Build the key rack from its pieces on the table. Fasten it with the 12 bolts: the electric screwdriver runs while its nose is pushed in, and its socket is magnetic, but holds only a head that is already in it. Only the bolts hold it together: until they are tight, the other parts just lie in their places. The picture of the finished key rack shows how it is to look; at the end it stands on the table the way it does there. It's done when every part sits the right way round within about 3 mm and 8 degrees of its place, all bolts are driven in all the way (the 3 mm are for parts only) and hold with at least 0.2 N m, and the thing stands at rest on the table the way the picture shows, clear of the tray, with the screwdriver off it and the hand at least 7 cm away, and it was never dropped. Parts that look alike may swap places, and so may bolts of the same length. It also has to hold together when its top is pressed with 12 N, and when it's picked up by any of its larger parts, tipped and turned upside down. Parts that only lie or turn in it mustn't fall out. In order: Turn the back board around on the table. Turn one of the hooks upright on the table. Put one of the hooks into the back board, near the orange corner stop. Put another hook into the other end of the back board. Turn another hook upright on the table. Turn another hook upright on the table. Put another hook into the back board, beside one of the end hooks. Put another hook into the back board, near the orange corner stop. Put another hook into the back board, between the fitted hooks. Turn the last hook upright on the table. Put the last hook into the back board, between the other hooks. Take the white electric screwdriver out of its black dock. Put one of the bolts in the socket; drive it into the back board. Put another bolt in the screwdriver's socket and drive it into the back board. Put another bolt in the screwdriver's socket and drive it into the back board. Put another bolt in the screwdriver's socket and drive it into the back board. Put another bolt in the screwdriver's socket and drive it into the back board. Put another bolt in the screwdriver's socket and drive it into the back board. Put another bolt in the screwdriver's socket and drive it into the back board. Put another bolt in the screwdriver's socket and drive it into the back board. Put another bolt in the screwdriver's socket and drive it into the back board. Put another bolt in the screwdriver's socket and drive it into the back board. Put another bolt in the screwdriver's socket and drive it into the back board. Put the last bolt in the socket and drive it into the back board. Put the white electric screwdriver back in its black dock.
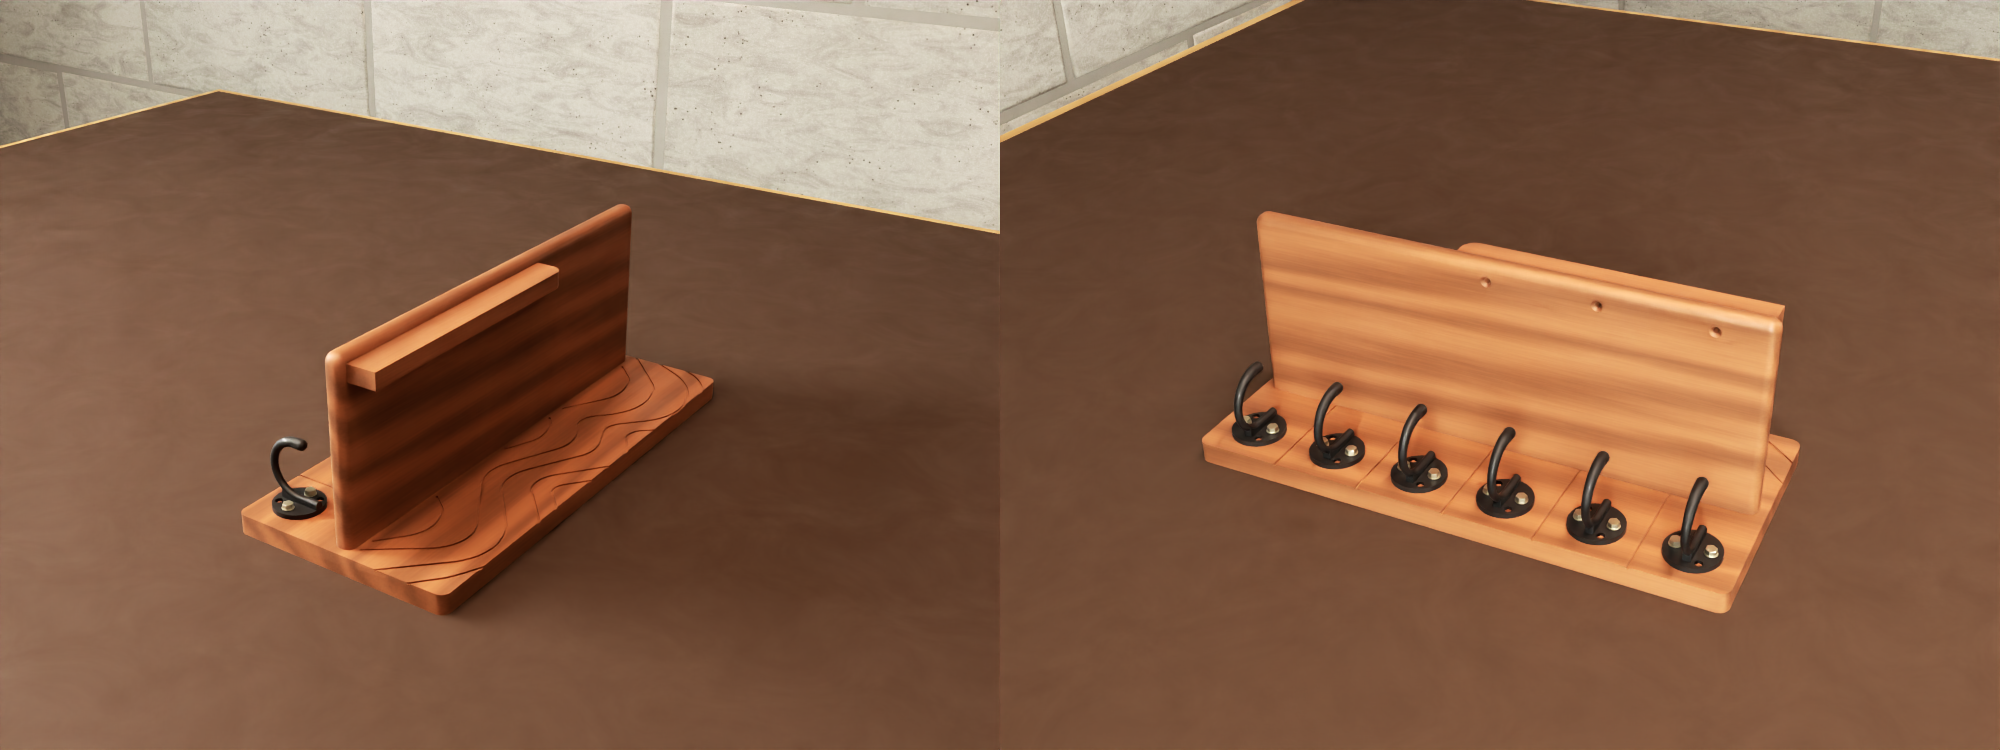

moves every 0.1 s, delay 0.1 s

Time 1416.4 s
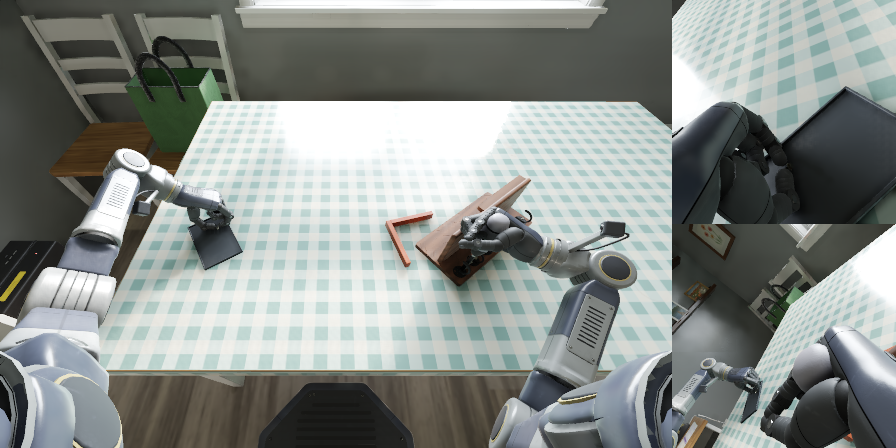C553 R558605326401503485485500599000t516521624i521527614m507539574r490538573l479537572e572631247 L423649361510598485404506471000t518462605i519443607m507457568r490459560l479460555e403599290 E500553

R502501500 L501499499t500499500i500502500m500499498
Rm500500495
Lt500498500
Li500501500
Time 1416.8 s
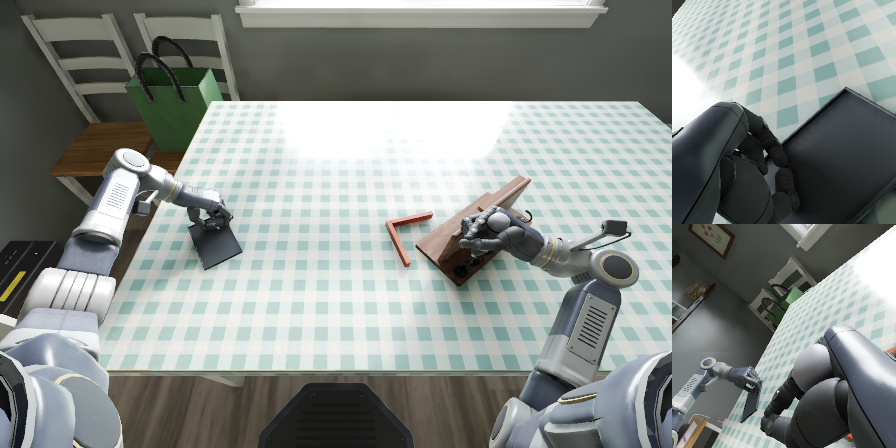C553 R558605326401504485485500599000t516521624i521527614m507539574r490538573l478537572e572631247 L423649361510598485404506471000t518461605i519445607m507456566r490458559l478459554e403599290 E500553

Li500501500
Lt500499500i500502500
Lt500499499
Lt500498499
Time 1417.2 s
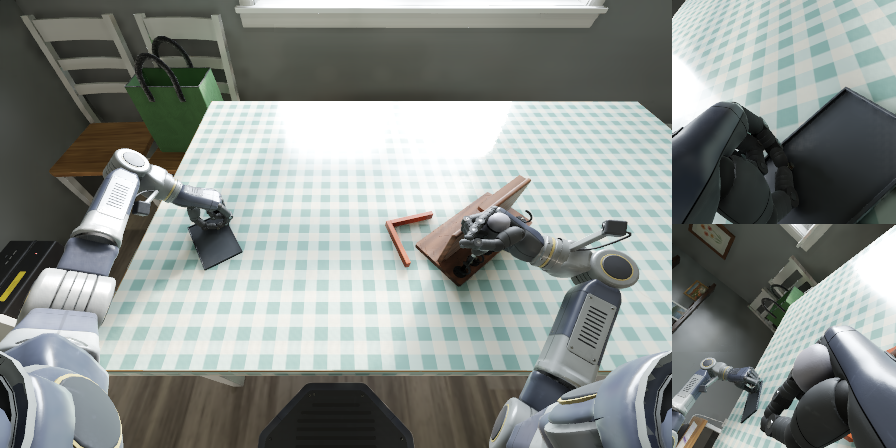C553 R558605326401504485485500599000t516521624i521527614m507539574r490538573l478537572e572631247 L423649361510598485404506471000t518460606i519446607m507456566r490458559l478459554e403599290 E500553

hold
Li500502499
hold
hold
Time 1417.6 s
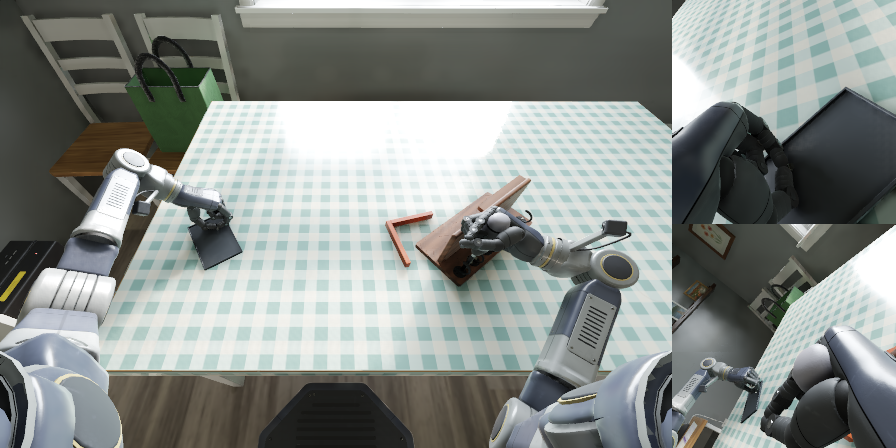C553 R558605326401504485485500599000t516521624i521527614m507539574r490538573l478537572e572631247 L423649361510598485404506471000t518460606i519446607m507456566r490458559l478459554e403599290 E500553

hold
hold
hold
hold
hold
hold
hold
hold
hold
Ri503486488
hold
Ri503486487
Rt509526492
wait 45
Lt501498500
hold
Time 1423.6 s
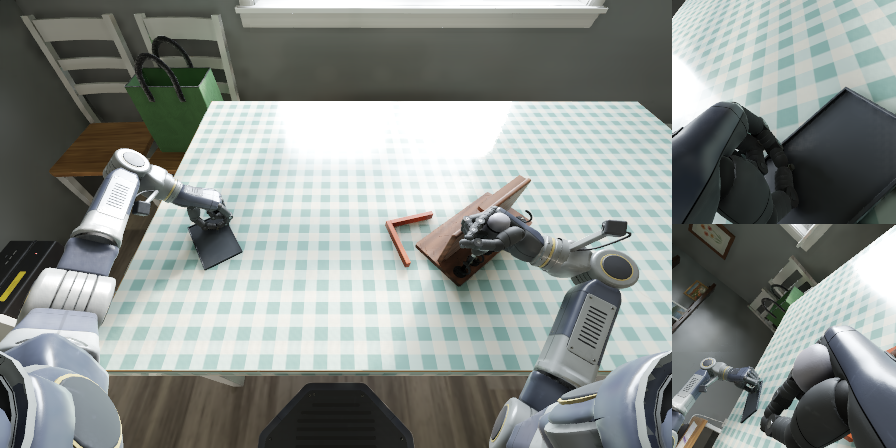C553 R558605326401504485485500599000t516521624i521527614m507539574r490538573l478537572e572631247 L423649361510598485404506471000t517460606i519446607m507456566r490458559l478459554e403599290 E500553

hold
hold
hold
hold
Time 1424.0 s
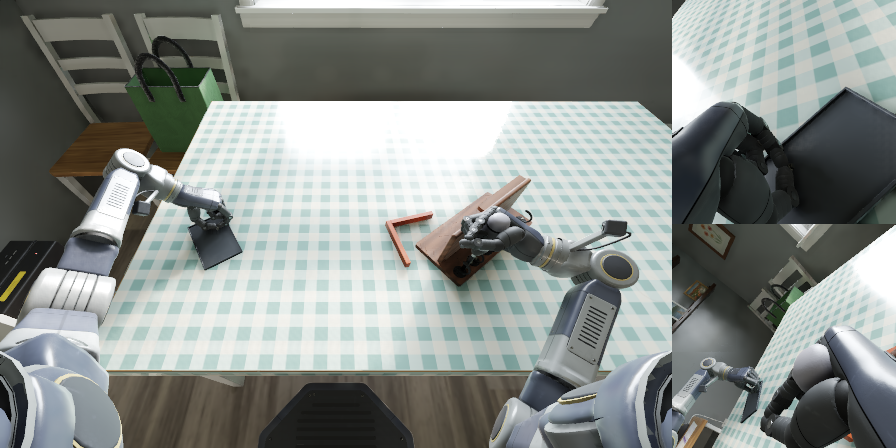C553 R558605326401504485485500599000t516521624i521527614m507539574r490538573l478537572e572631247 L423649361510598485404506471000t518460606i519446607m507456566r490458559l478459554e403599290 E500553

hold
hold
Lt500498498
hold
Rt508527492
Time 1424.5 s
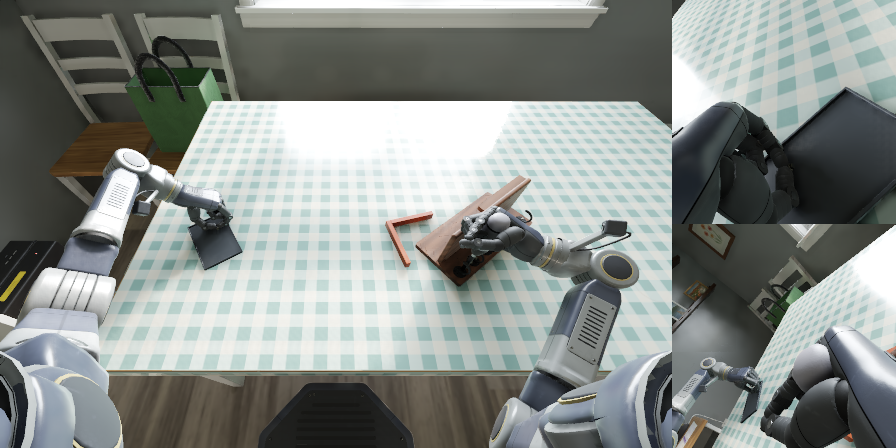C553 R558605326401504485485500599000t516521624i521527614m507539574r490538573l478537572e572631247 L423649361510598485404505471000t518460606i519446607m507456566r490458559l478459554e403599290 E500553

Lt500498499
R502503500500500500500 Lt500499500i500501500
Lt500501500i500499500
R502503500500500500500 Lt500502500i500498500
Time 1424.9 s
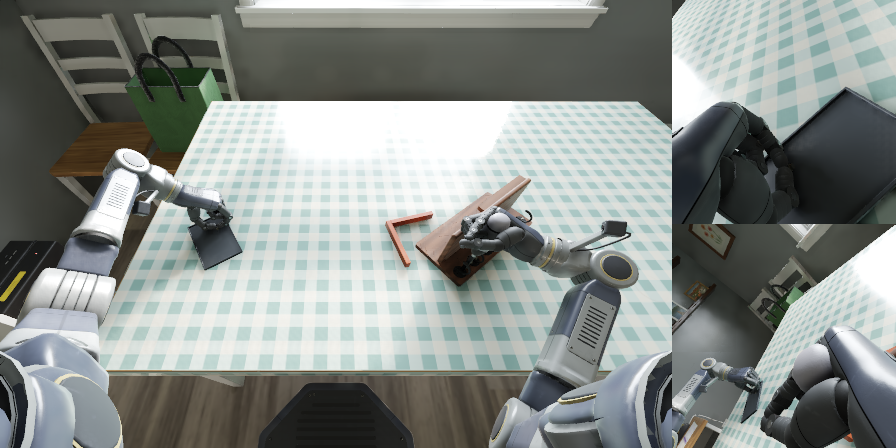C553 R558605326401503485485500599000t516521624i521527614m507539574r490538573l479537572e572631247 L423649361510598485404506471000t518460606i519446607m507456566r490458559l478459554e403599290 E500553

R503504501 Lt500504500i499496500
R503504501500501501500 Lt500508501i499492501m500500502r500501503l500501502
L501498500i499492501r500502503l501502503
L501492500t500506501m500500502r500502503
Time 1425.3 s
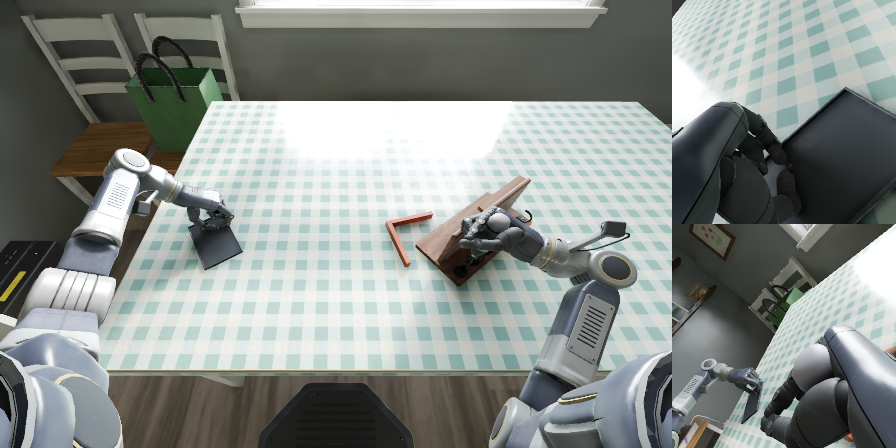C553 R559605327401502485485500599000t516521624i521527614m507538573r490538573l478537572e572631248 L423649361510598485404506471003t518466606i518440607m507456567r490459561l478460555e403599290 E500553

R502504501 L501485499t500501500i500501500m499500507r500500504l500500504
L500476498500500499500t500496498i500504499m500501505r500499502l500499502
R502504500 L499473498501499498500t500495498m500501500r500499499l500499499
L500490499501499498500m500500497r500500497
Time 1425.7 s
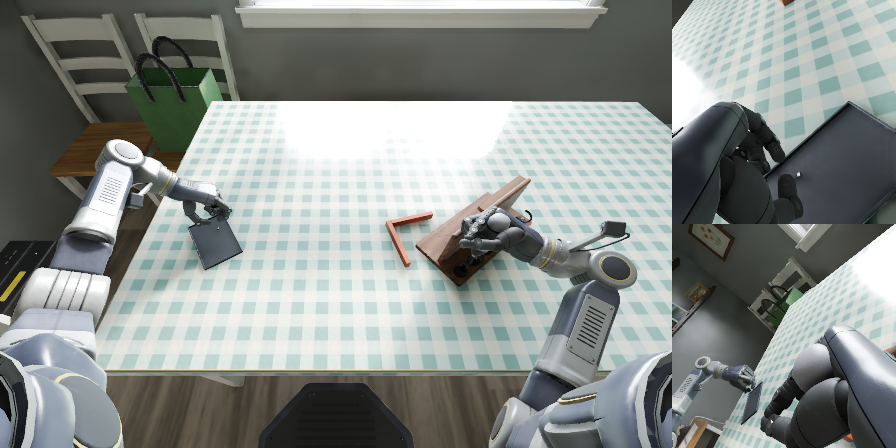C553 R559605327401503485485500599000t516521624i521527614m507538573r490538573l479537572e572631247 L423643361511598485404506471005t518468606i518439607m506457573r490460565l479461559e402598290 E500553

L501511500500499498500m500500497r500500497l500500498
L502520500500499499500i500501500m500500497r500500497l500500498
R502504501 L501517500m500500497l500499498
R502505500 L500510499t500502501i500499501m500500503r500500502l500500502
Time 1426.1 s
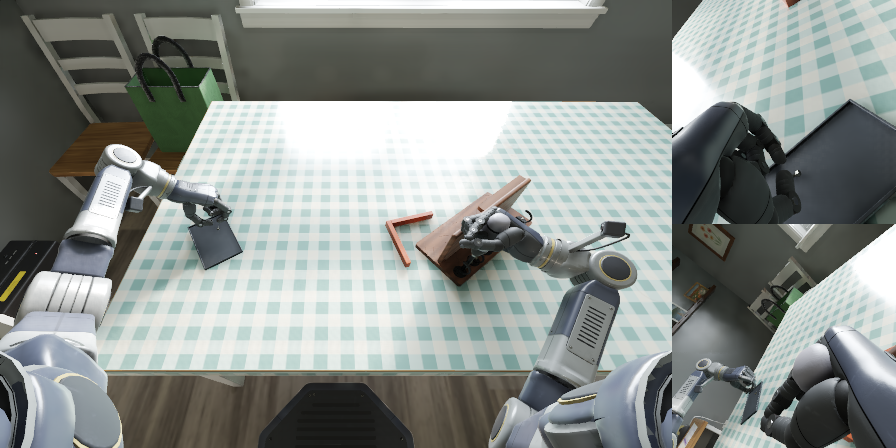C553 R559605327401503485485500599000t516521624i521527614m507538573r490538573l479537572e572631247 L423646361514598486405509469000t518464605i518441607m506457568r490459561l478460555e402599289 E500553

Lm500500504l500500502
R502506500
Lt500501501m500500502r500500502l500500502
Lm500500502
Lm500500502r500500502
L502499500m500499502r500500502l501501501
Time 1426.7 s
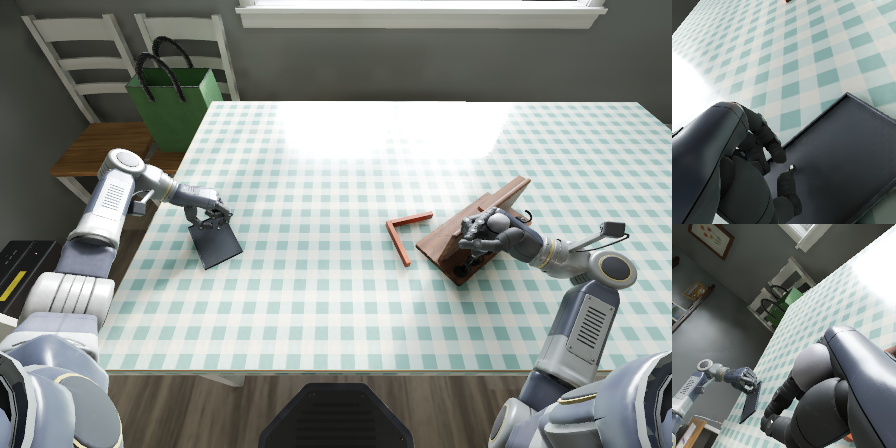C553 R559606327401504485485500599000t516521624i521527614m507538573r490538573l479537572e572631248 L423648361514598486405509469003t518466606i518440608m506457573r490460564l478460559e403600289 E500553

R503505501
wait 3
R502506501i503486488
hold
hold
Rt502528491i502492494
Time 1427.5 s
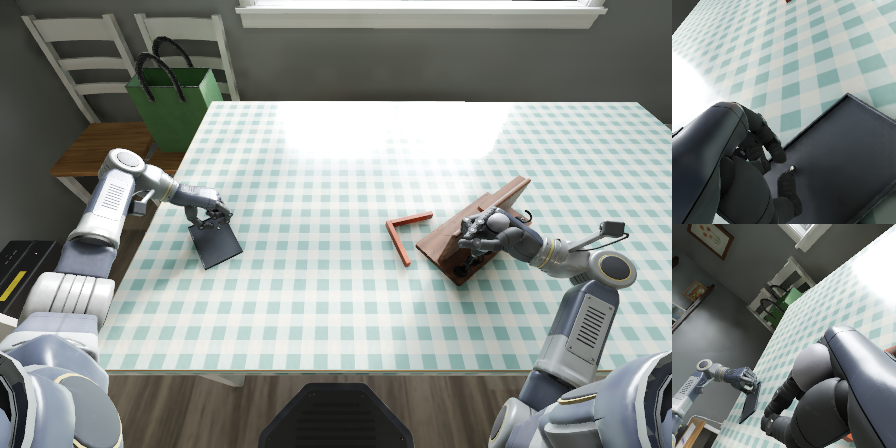C553 R559606327401504486486500599000t516522624i521527614m507538573r490538573l479537572e572631248 L423647361514598486405509469003t518466607i518440608m507456574r490460566l479461560e403600289 E500553

R503505501
R503503500500499502500t504526492i502491493
R503501499500497502500i503489492
R503499499500496502500t508523493i503489491
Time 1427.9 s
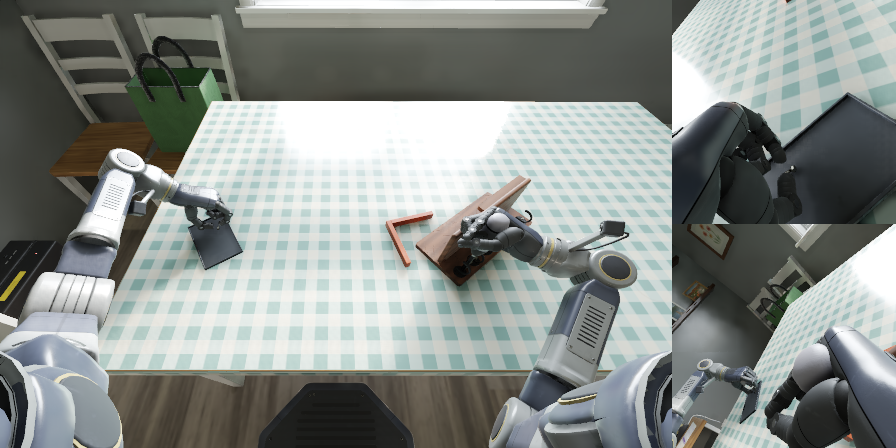C553 R559606327401503485485500599000t511525623i521529615m507538573r490538573l479537572e572631248 L423648361514598486405509469003t518466607i518440608m507456574r490460566l479461560e403600289 E500553

R503498498500496501500t508522493i503488490
R502498498501497500500
R502498499t509522493i502490492
R502498500
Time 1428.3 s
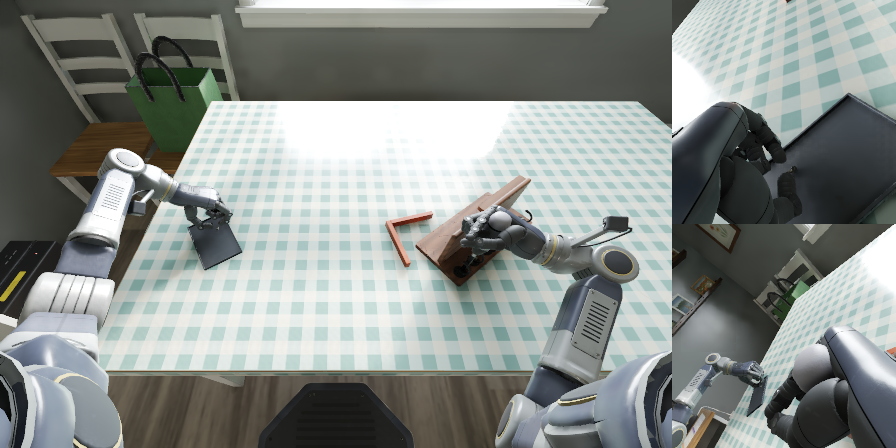C553 R559604326402502480480501598000t511526623i521528615m507538573r490538573l478537572e575630248 L423647361514598486405509469003t518466607i518440608m507456574r490460566l479461560e403600289 E500553

R502496500t510522493
Ri502489491
hold
Rt511521493
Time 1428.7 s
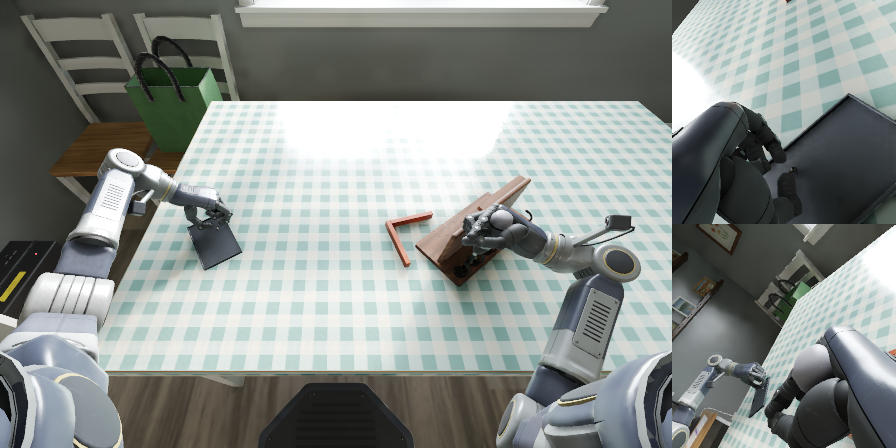C553 R559603326402501480480501598000t511526623i521528615m506539574r490538573l478537572e575630248 L423647361514598486405509469003t518466607i518440608m507456574r490460566l479461560e402600288 E500553

hold
hold
Rt512522493
hold
hold
Rt513522494
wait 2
Rt513522493
R500499498500500500500
Rt514521493
R500499499
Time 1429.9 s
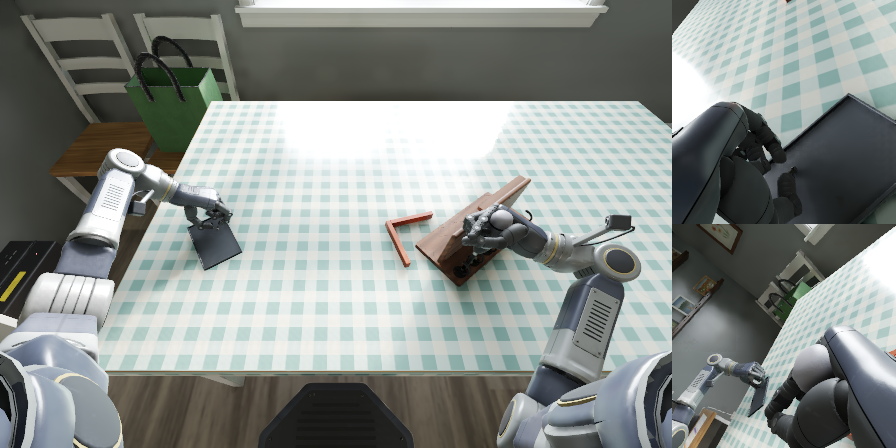C553 R559603326402502480480500598000t511527623i521528615m506539574r490538573l478537572e575630249 L423647361514598486405509469003t518466607i518440608m507456574r490460566l479461560e402600288 E500553

Ri503489491
Rt515521494
hold
Ri502489491
hold
Rt516522493
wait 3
Rt517522493
hold
hold
Rt518522493
hold
L500500499
L501501498500502500500
L501503498500503500500
L501504499
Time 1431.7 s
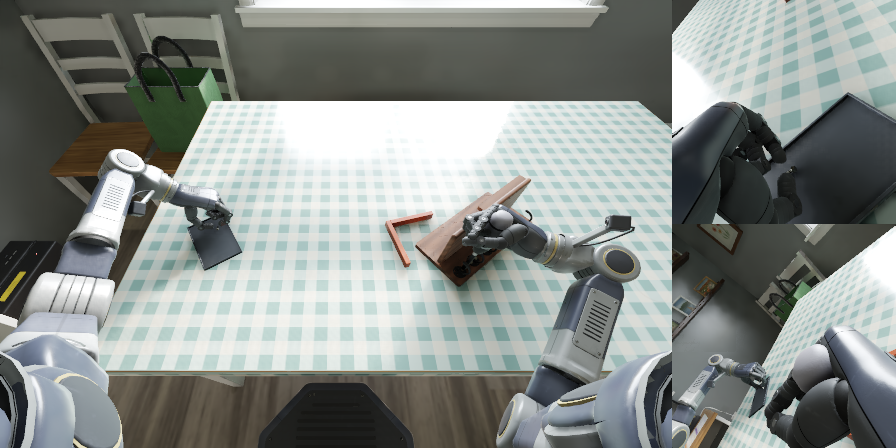C553 R559603326402501480480500598000t512526623i521528615m506539574r490538573l478537572e575630249 L423648361513598486405509470003t518466607i518440608m507456574r490460566l479461560e403600289 E500553

L501504500
L501504499
L501503499
hold
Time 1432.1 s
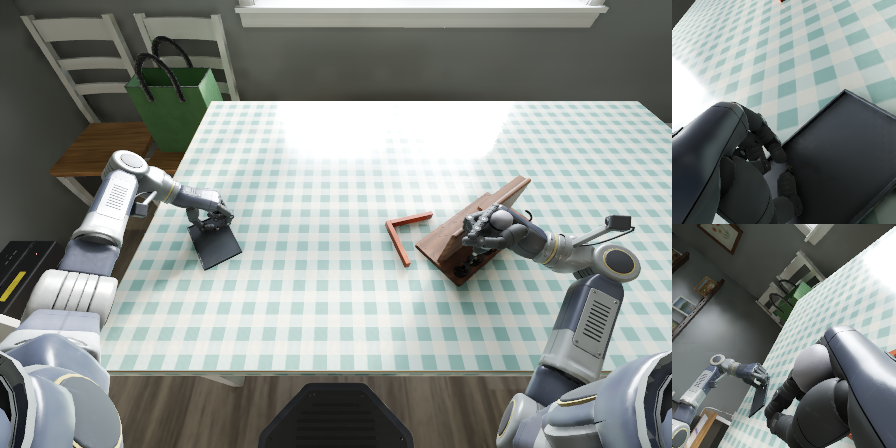C553 R559603326402501480480500598000t512526623i521528615m506539574r490538573l478537572e575630249 L423649361513598486404509472003t518466606i518440608m507456574r490460566l479461560e403600289 E500553

hold
hold
Lt499501501
Lt499501502
hold
hold
hold
hold
hold
Lt498501502
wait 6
Lt498502502
hold
hold
hold
hold
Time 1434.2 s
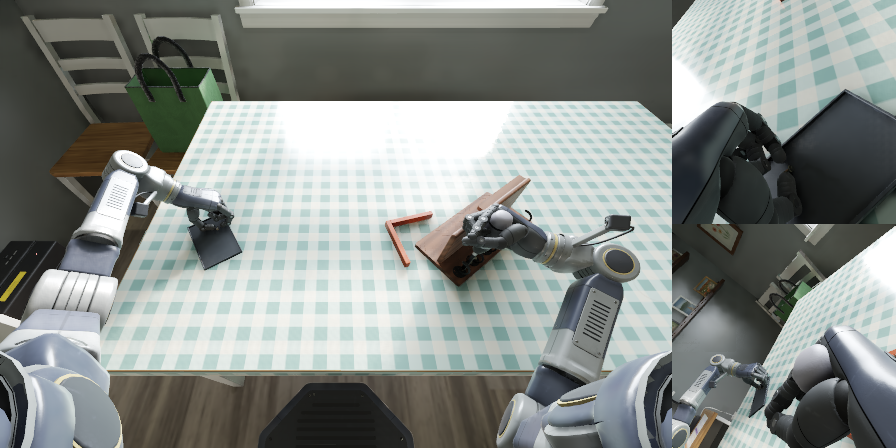C553 R559603326402501480480500598000t512526623i521528614m506539574r490538573l478537572e575630249 L423649361513598486404508472003t517466606i518440608m507456574r490460566l479461560e403600290 E500553

hold
hold
hold
hold
Rt518523492
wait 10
Lt498502501
hold
hold
hold
hold
hold
hold
Lt498501501
hold
hold
hold
hold
Lt499502501
hold
Lt499501501
Lt500501500
hold
hold
hold
Li500501500
Lt500498501i500503499m500500497r500500498l500499498
Lr500500497l500500497
Lm500500497
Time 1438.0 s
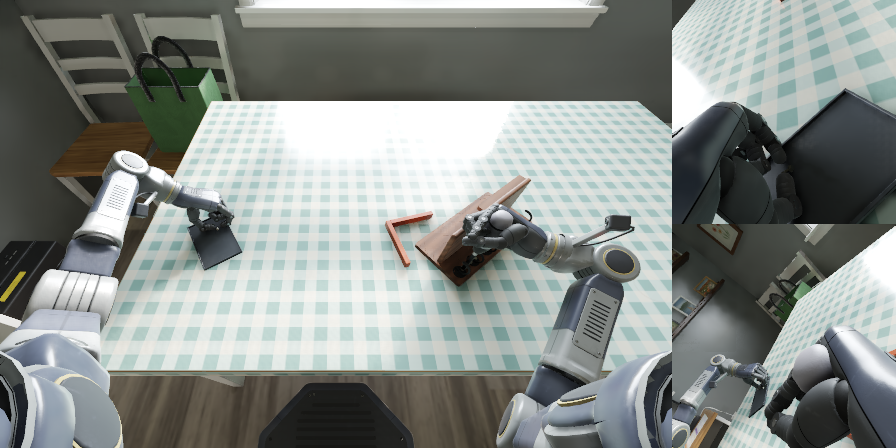C553 R559603326402501480480500598000t512526623i521528614m506539574r490538573l478537572e575630249 L423650361513598486404509472003t517466604i518441607m507456574r490460566l479461559e403600290 E500553

Lt500501502i500498501m500500502r500500502l500500502
Lt500502502r500500502l500500502
hold
Lt500503502r499500501l500500501
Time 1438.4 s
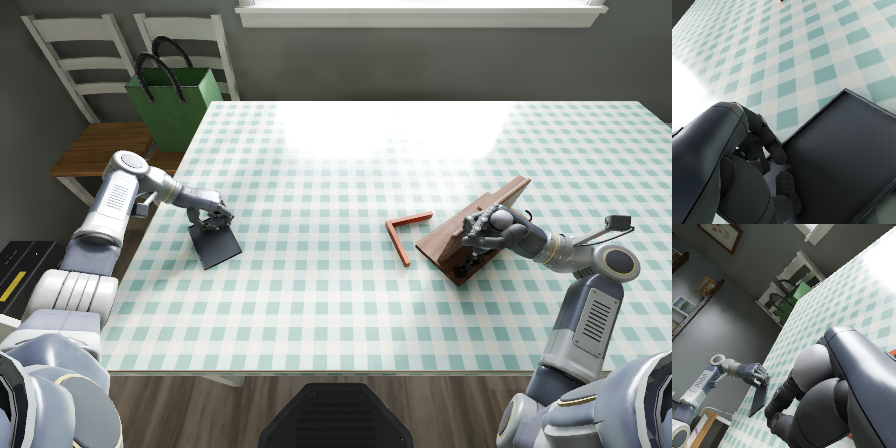C553 R559603326402501480480500598000t512526623i521528614m506539574r490538573l478537572e575630249 L423650361513598486404509472000t518464605i519442607m507456573r491460565l479461558e403600290 E500553

Lt500503503
Li499499500
Lt500503503
hold
Ri502490492
Lt500504503
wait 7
Lt499504502
hold
Ri502489491
hold
hold
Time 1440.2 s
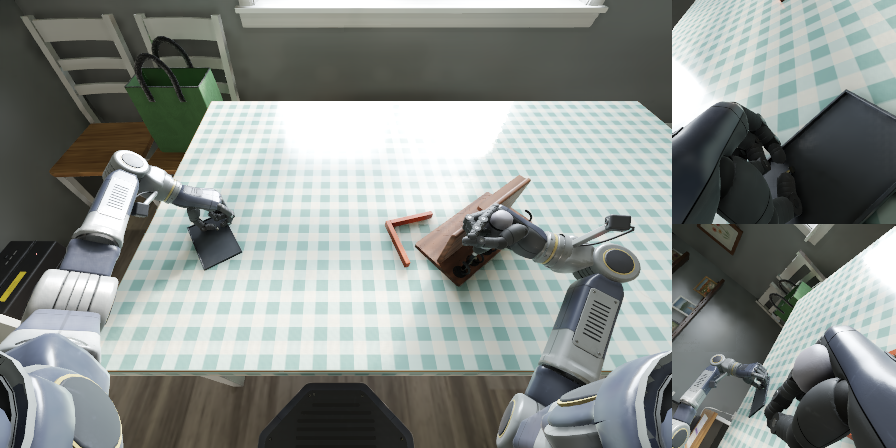C553 R559603326402501480480500598000t512526623i521528615m506539574r490538573l478537572e575630249 L423649361513598486404508472003t517466606i518440608m507456574r490460566l479461560e403600290 E500553

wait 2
L499502498499500503500
L499501498499500504500
L499502498499500503500t500504502
hold
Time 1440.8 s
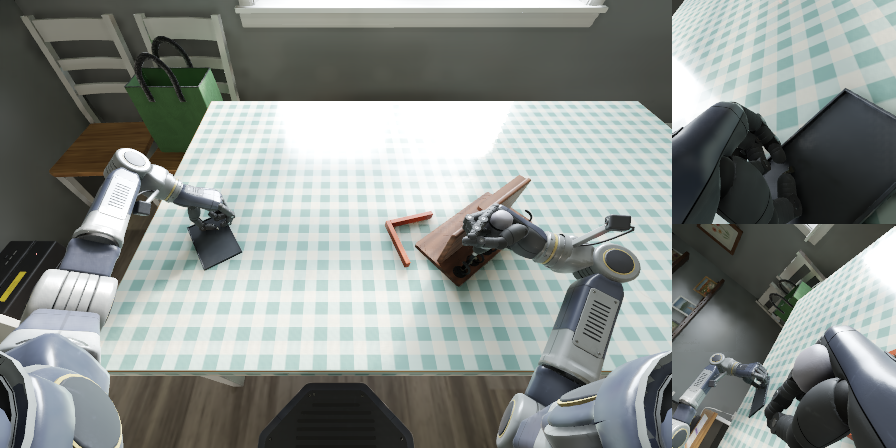C553 R559603326402501480480500598000t512526623i521528615m506539574r490538573l478537572e575630249 L423649361509598485404505472004t517467607i518440608m507456574r490460566l479461560e403599290 E500553

L499500498
hold
L499503498
hold
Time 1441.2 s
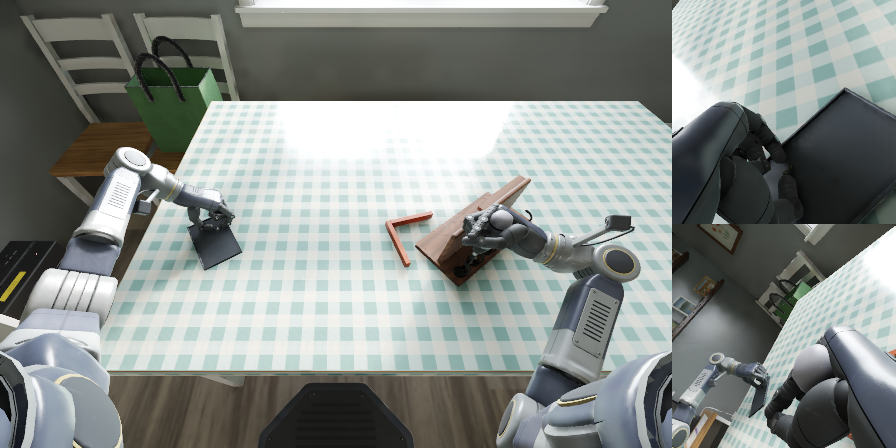C553 R559603326402501480480500598000t512526623i521528615m506539574r490538573l478537572e575630249 L423649361509598485404504472005t518468607i518440608m507456574r490460566l479461560e403599290 E500553

L500500499t500501500
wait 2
Lt500500499
hold
L500502498t500498500
Lt500498500
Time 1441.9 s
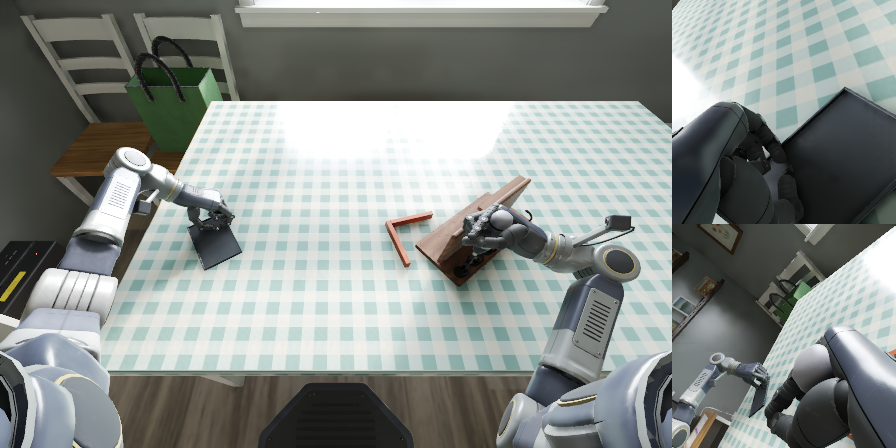C553 R559603326402501480480500598000t512526623i521528615m506539574r490538573l478537572e575630249 L423649361509598484404504472005t518468606i518440607m507456574r490460566l479461560e403599290 E500553

L500499498t500498499i500500501
hold
L500502499t500500501
hold
hold
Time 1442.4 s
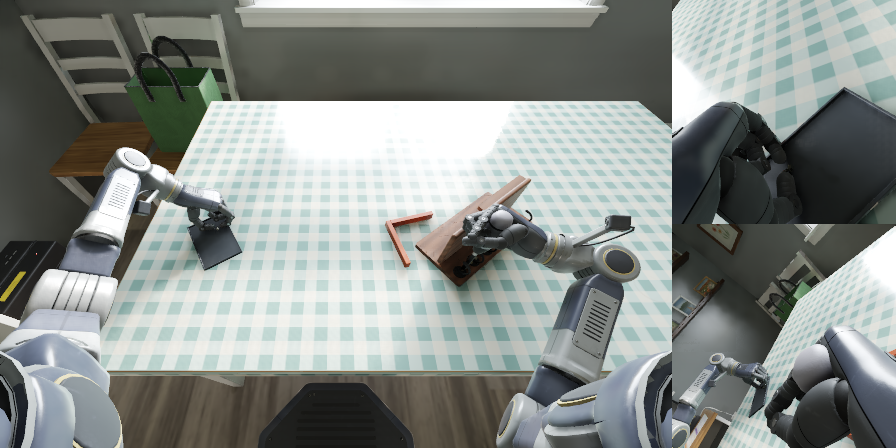C553 R559603326402501480480500598000t512526623i521528615m506539574r490538573l478537572e575630249 L423649361509598484404504472003t518466605i518440608m507456574r490460566l479461560e403599289 E500553

L500499499
hold
L500502499
L500500499
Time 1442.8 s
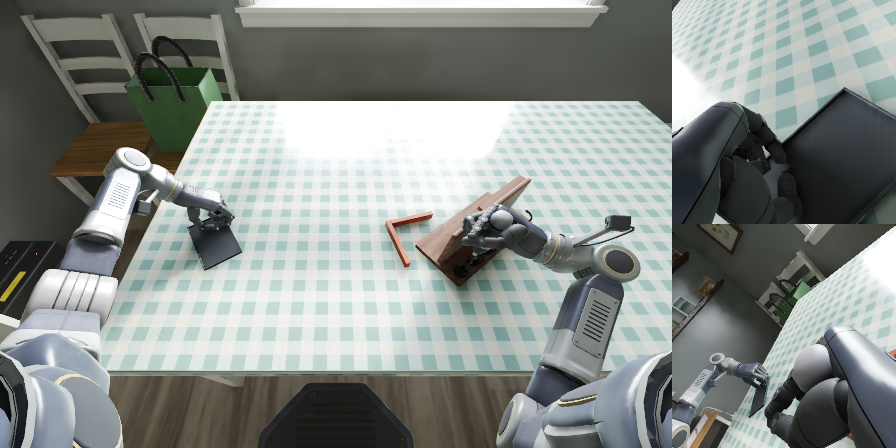C553 R559603326402501480480500598000t512526623i521528615m506539574r490538573l478537572e575630249 L423649360509598484404504472003t518466607i518440608m507456574r490460566l479461560e403599289 E500553

hold
Li500499501
hold
Li499499501
Li499499500
hold
L500502499
L500500499
Le498497501
hold
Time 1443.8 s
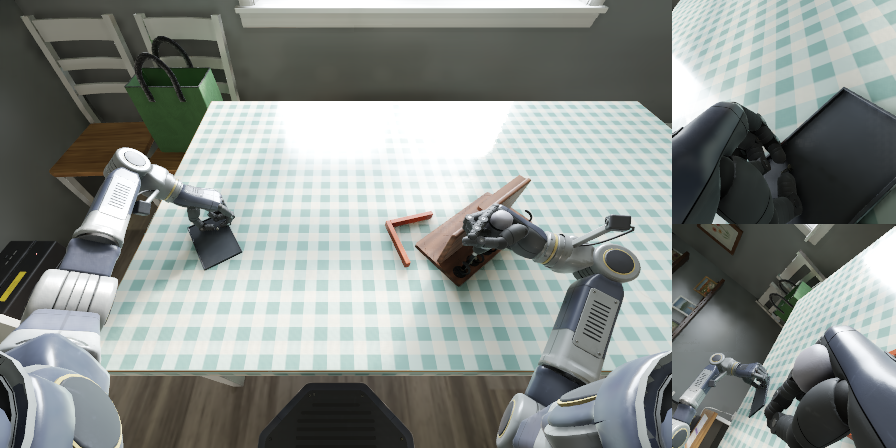C553 R559603326402501480480500598000t512526623i521528615m506539574r490538573l478537572e575630249 L423649361509598484404504472003t518466606i518440608m507456574r490460566l479461560e403599290 E500553

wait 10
Lt499500500
hold
hold
hold
hold
hold
hold
hold
hold
hold
Lt501500500
hold
hold
hold
hold
hold
Ri502490492
hold
hold
Ri502489491
hold
hold
L501497499
L501494499
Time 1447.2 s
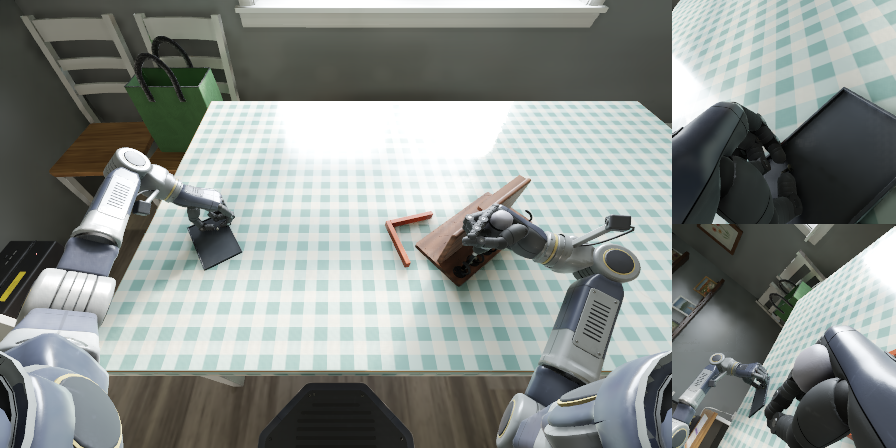C553 R559603326402501480480500598000t512526623i521528615m506539574r490538573l478537572e575630249 L423649361509598484404504472003t518466606i518440608m507456574r490460566l479461560e402599289 E500553

L500495499
L499494499
L500490499
L501487499i500501500
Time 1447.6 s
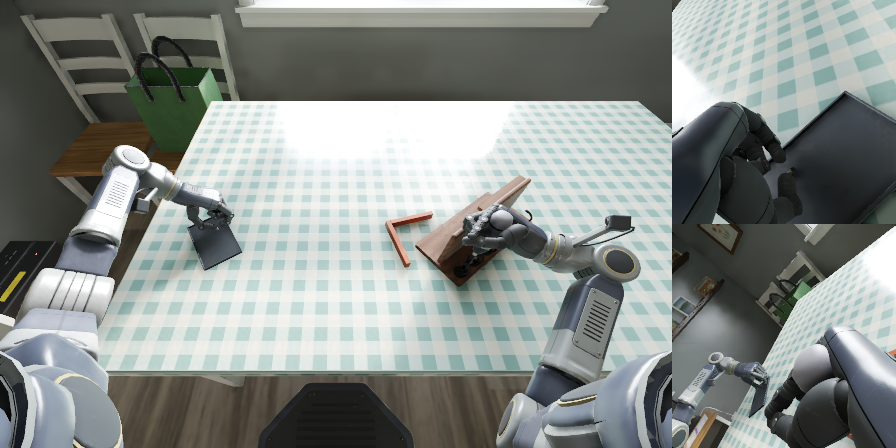C553 R559603326402501480480500598000t512526623i521528615m506539574r490538573l478537572e575630248 L423648360509598484404504472004t518466606i518439608m507456574r490460566l479461560e402599289 E500553

L501491499
L500496499
hold
hold
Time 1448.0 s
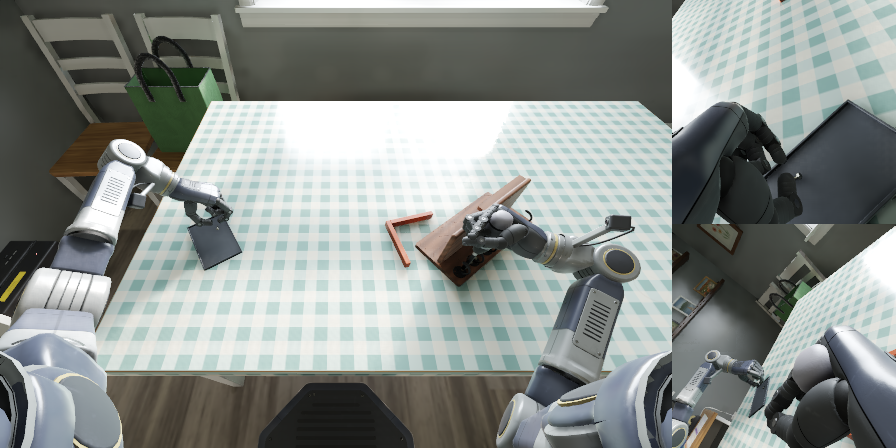C553 R559603326402501480480500598000t512526623i521528615m506539574r490538573l478537572e575630249 L423644360509598484404504472003t518466606i518440608m507456574r490460566l479461560e402598289 E500553

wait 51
Ri502490492
hold
hold
Ri502489491
hold
hold
hold
hold
hold
hold
hold
hold
hold
Lt500503500i500497500
hold
hold
hold
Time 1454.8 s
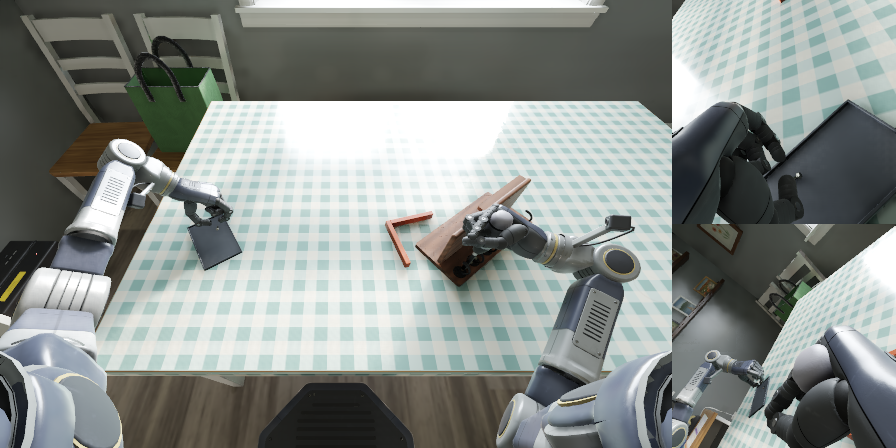C553 R559603326402501480480500598000t512526623i521528615m506539574r490538573l478537572e575630249 L423644360509598484404504472006t518468606i518438608m507456574r490460566l479461560e402598289 E500553

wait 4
L500497499
L500491499
L500484499t500498500i500501500
L499482499501500498500t500497499i500503499m500500499r500500499l500500499
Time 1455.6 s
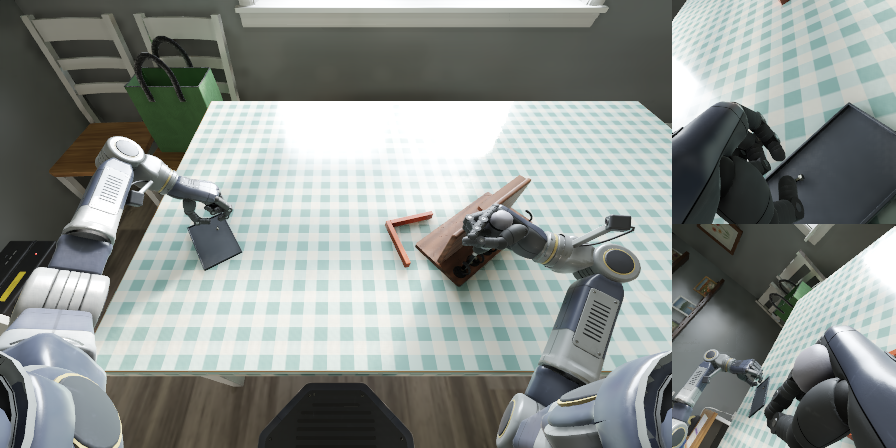C553 R559603326402501480480500598000t512526623i521528615m506539574r490538573l478537572e575630248 L423642360509598484404504472007t518469606i518437608m507456574r490460566l479461560e401598289 E500553

L499487499501500497500t500497499i500504498m500500497r500500497l501500497
L499506498500499497500t500498499
L500523498500499497500t500498499m500500497r500500497l501500497
L500525498i500501500m500500497r500500497l500500498
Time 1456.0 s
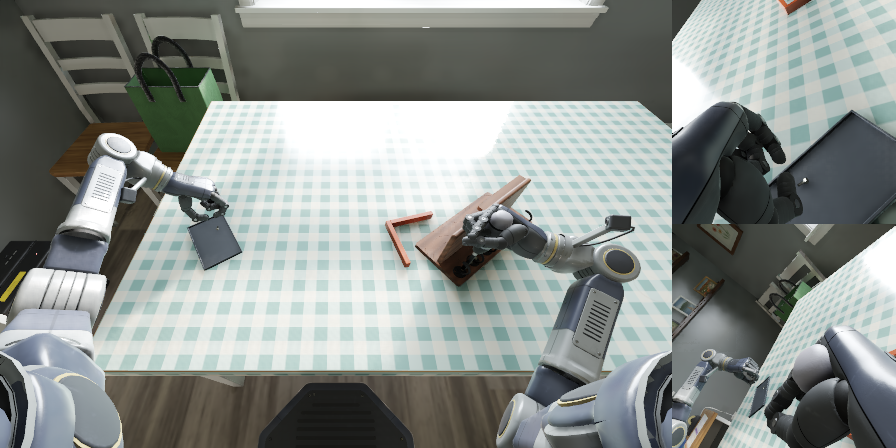C553 R559603326402501480480500598000t512526623i521528615m506539574r490538573l478537572e575630249 L423639361512598485404507471003t518466605i518441607m507456571r490460564l479461557e401597289 E500553

L500517499t500499500i500501500m500500497r500500497l500500498
L500508499t500501502i500499502m500500502r500500502l500500502
hold
hold
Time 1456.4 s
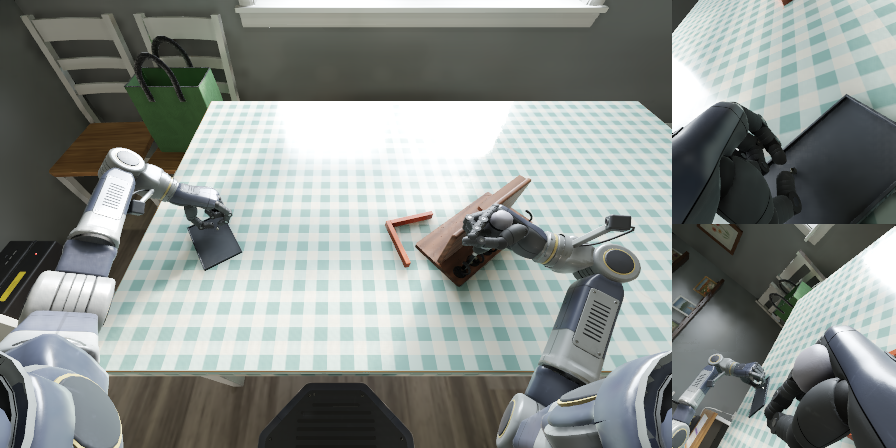C553 R559603326402501480480500598000t512526623i521528615m506539574r490538573l478537572e575630248 L423647360514598485405509471001t518465606i518441608m507456570r490460563l479461557e403599289 E500553

L500499499i500499500m499500503r500500502l500500502
Lr500500502
Lm500500502
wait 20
L500500499
L501502499501501500500
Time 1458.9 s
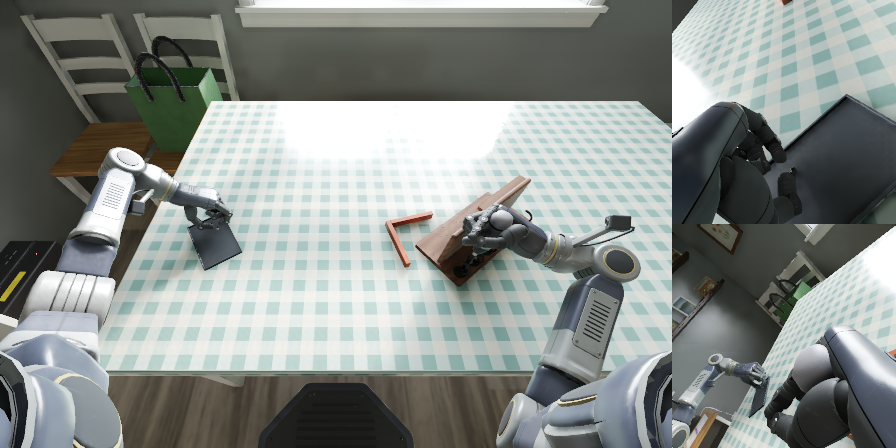C553 R559603326402501480480500598000t512527623i521527614m506539574r490538573l478537572e575630249 L423647360514598485405509471003t518466607i518440608m506456574r490460566l478461559e403599289 E500553

L501504499
L501505499500501500500
Ri502490492 L501505499
L501504500
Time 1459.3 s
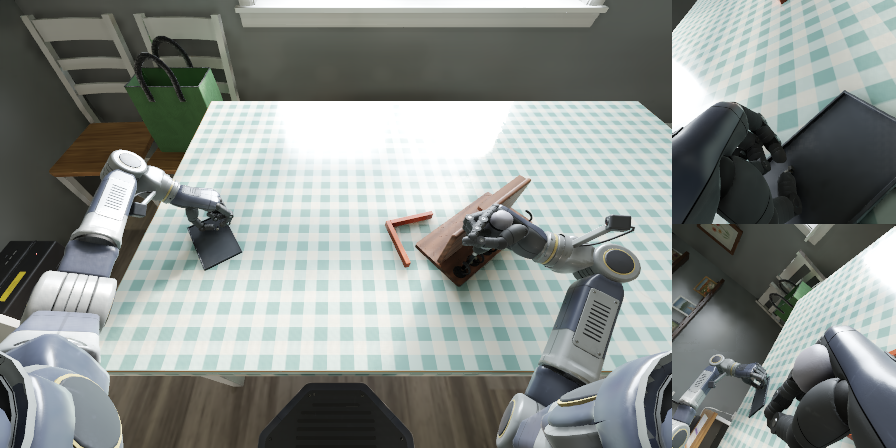C553 R559603326402501480480500598000t512527623i521527614m506539574r490538573l478537572e575630249 L423649360513598486404509472003t518466607i518440608m506456574r490460566l478461559e403600289 E500553

Lt499501500
Ri502489491
hold
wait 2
Lt498502502
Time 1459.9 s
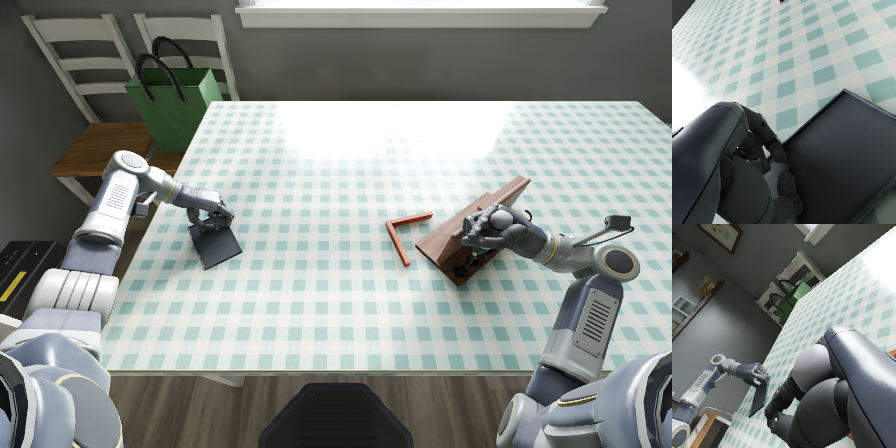C553 R559603326402501480480500598000t512527623i521528615m506539574r490538573l478537572e575630249 L423649361513598486404509472003t518466605i518440608m506456574r490460566l478461559e403600290 E500553

Li499500500
hold
Lt498502503
L500503499
hold
hold
hold
hold
Lt497503503
hold
hold
hold
Lt497503502
Lt497504502
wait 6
Lt497503502
Lt498500502i500504500
Lt500497501i501505500
Li501505500
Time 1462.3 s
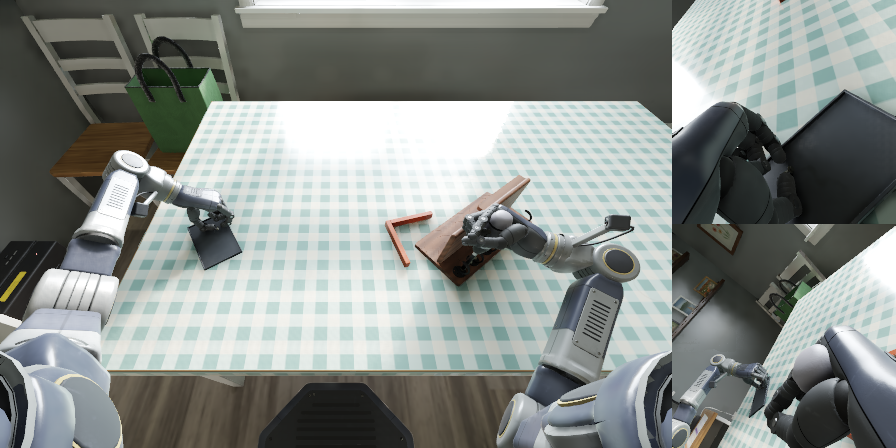C553 R559603326402501480480500598000t512527623i521528615m506539574r490538573l478537572e575630249 L423649361513598486404509472003t517466606i518440608m506456574r490460566l478461559e403600290 E500553

Lt500497501i501505500
Lt500499501i501505500
Lt499499501
Lt500499501
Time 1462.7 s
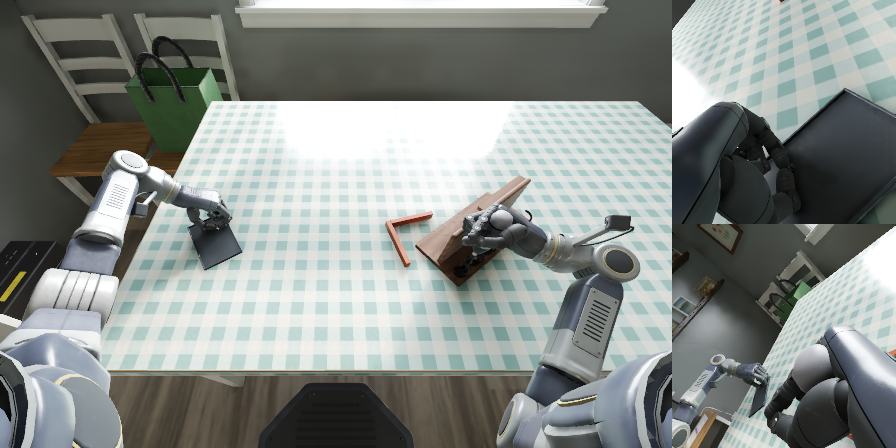C553 R559603326402501480480500598000t512527623i521528614m506539574r490538573l478537572e575630249 L423649361513598486404509472000t518462606i519447608m506456574r490460566l478461559e403599290 E500553

Lt500502500i500501499
Lt500500499i500503497m500500498r500499499l501500499
Li500503498m500500497r500500497l501500497
Lt500499500i500503499m500500497r500500497
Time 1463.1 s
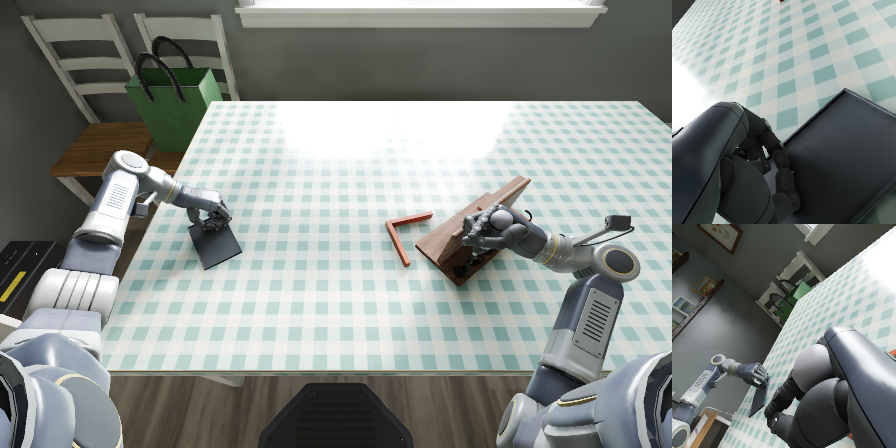C553 R559603326402501480480500598000t512527623i521528614m506539574r490538573l478537572e575630249 L423650361513598486404509472000t518462605i520449607m506456574r490460565l479461559e403599290 E500553

Lm500500497r500500497l500500497
Lm500500497r500500497
Lm500500497l500499498
Lm500500497r500499498
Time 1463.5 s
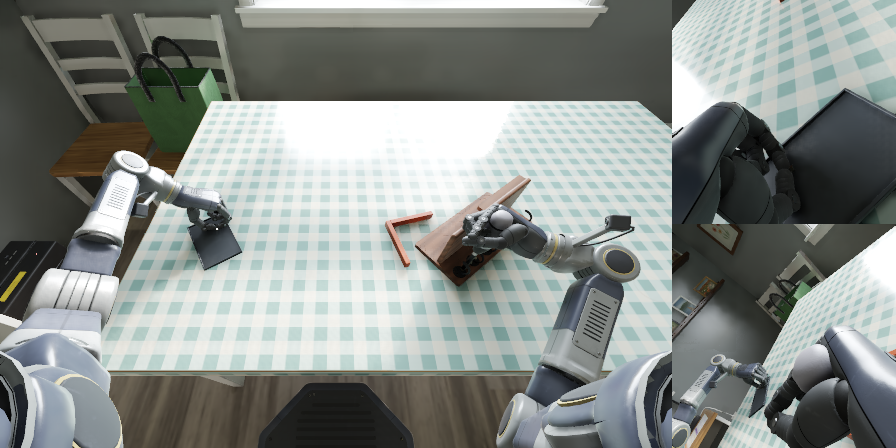C553 R559603326402501480480500598000t512527623i521528614m506539574r490538573l478537572e575630249 L423650361513598486404509472000t518463605i519450607m507456570r490460562l479461556e403600290 E500553

L500499498l500499499
L500497498
L500494498t500497499r500499499
L500490498e495496499
